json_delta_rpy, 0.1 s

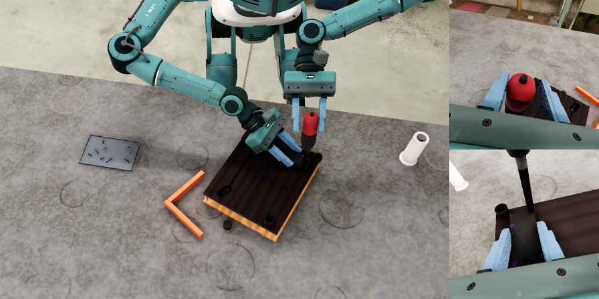R 547 1 825, 52 68 -52, 80 -60 0, 38. L 590 6 1011, 89 -12 -44, -19 -98 -11, 44. Base. Camera 1154 -239 1830, -54 6 -84, 10 100 0

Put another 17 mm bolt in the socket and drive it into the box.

{"right": {"position": {"x": -3.2, "y": -3.8, "z": 0.0}, "grip": 0.18}, "left": {"position": {"x": -3.5, "y": -3.8, "z": -0.2}}}
